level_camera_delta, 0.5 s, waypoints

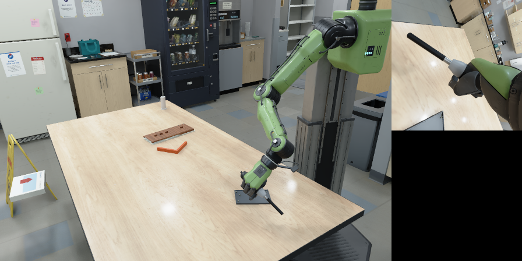R 172 678 942, -29 90 32, -70 3 -72, 0, tips 35 64 102, 20 38 68, 5 37 67, -9 34 62. Base. Camera 778, -2 40 92, 100 4 0

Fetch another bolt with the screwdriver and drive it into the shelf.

R500520570501542503500t500501499i501507490m500509490r499510493
